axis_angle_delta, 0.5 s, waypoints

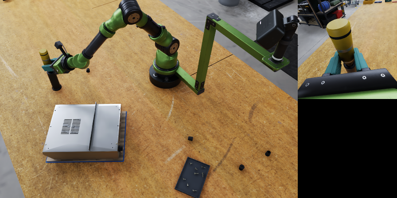R 501 -248 152, 50 -77 -41, -84 -54 -1, 36. Camera 634 804 997, -36 -55 -75, -83 56 -1

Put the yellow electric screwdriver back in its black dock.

position: -0.1 0.0 -0.8; rotation: -0.71 0.67 0.23 0.4; gripper: 0.0
